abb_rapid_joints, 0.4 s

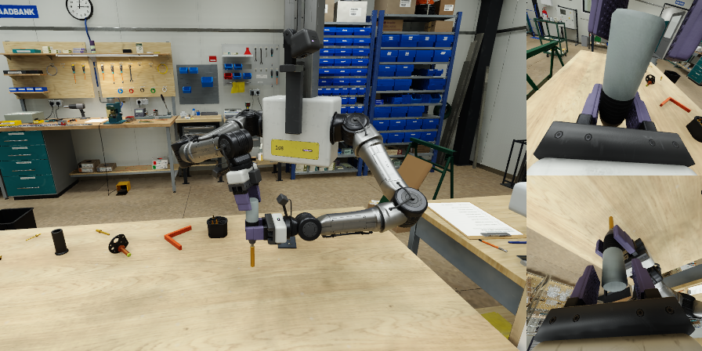R joints 80 14 -71 84 83 -94 -22, 556 24 339, 0 22 -97, -100 0 0, 52. L joints 50 38 -73 101 -134 -3 12, 561 25 256, 50 -87 1, -87 -50 0, 38. Torso joints 381. Base. Camera 1277 394 689, -86 -39 -32, -41 91 -1
T_ROB_R: MoveAbsJ [80.1,13.7,-70.7,84.5,83.3,-93.7,-21.6], vmax, fine, tool0;
T_ROB_R: g_MoveTo 52.0;
T_ROB_L: MoveAbsJ [50.3,37.8,-72.8,101.3,-134.1,-3.0,12.4], vmax, fine, tool0;
T_ROB_L: g_MoveTo 37.8;
Set_torso [381.4];
Set_base [0.0,0.0,0.0];

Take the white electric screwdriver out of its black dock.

T_ROB_R: MoveAbsJ [79.4,13.7,-71.0,84.5,82.6,-93.0,-21.8], vmax, fine, tool0;
T_ROB_L: MoveAbsJ [50.4,37.8,-72.8,101.3,-134.0,-3.1,12.4], vmax, fine, tool0;
T_ROB_L: g_MoveTo 27.8;
